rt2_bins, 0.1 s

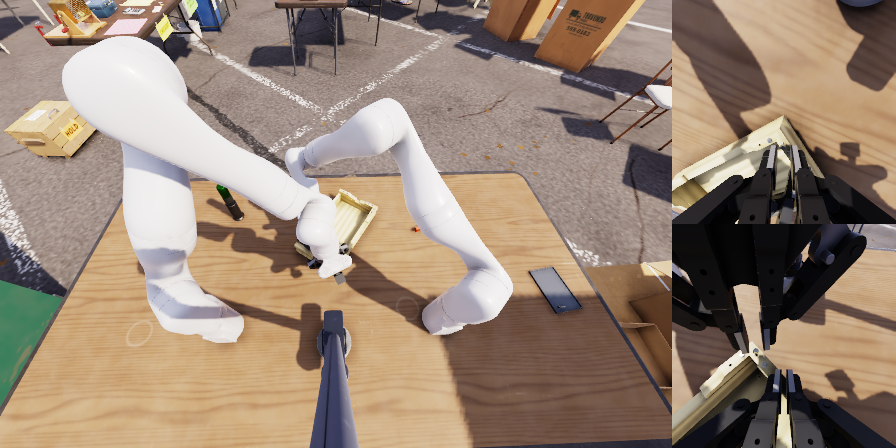R 268 43 841, -68 -12 -72, -18 98 0, 5. L 223 6 868, 15 -7 -99, -39 91 -12, 14. Camera -90 -2 1573, 54 -2 -84, -3 -100 0

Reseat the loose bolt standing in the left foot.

0 128 128 128 128 128 128 232 128 128 125 128 128 128 212
